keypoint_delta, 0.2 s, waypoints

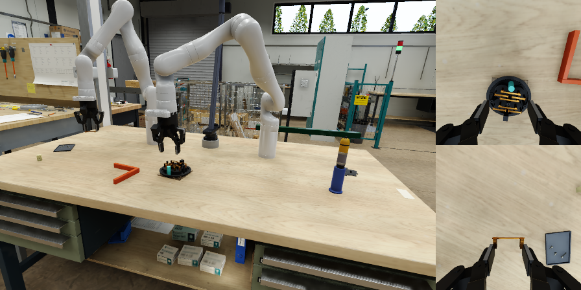R -635 280 1177, 0 100 -1, -98 0 -21, 45. L -181 286 885, 3 100 4, -95 1 32, 63. Camera 410, 1 29 96, 100 -3 0

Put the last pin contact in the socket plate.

R529494462490500498512500491 L503490486498498501504498526
